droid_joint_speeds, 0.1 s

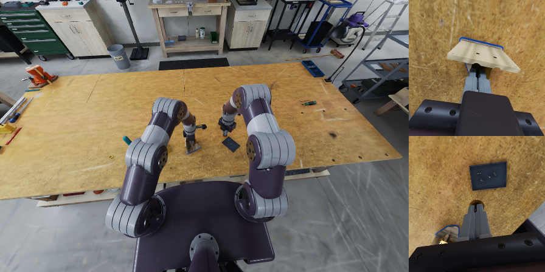R joints 0 36 35 77 -3 30 -129, 492 -194 156, 2 -3 -100, -75 -67 0, 3. L joints -21 62 10 82 -1 27 112, 489 29 90, 0 1 -100, 100 1 0, 6. Torso joints 785. Base. Camera 13 -8 888, 54 -5 -84, -10 -99 0

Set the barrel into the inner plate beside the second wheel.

[0.00, 0.00, 0.00, 0.00, 0.00, 0.00, 0.00, 1.00, -0.03, -0.02, 0.02, 0.00, 0.00, 0.00, 0.95, 0.95, 0.000, 0.000, 0.000, 0.00]
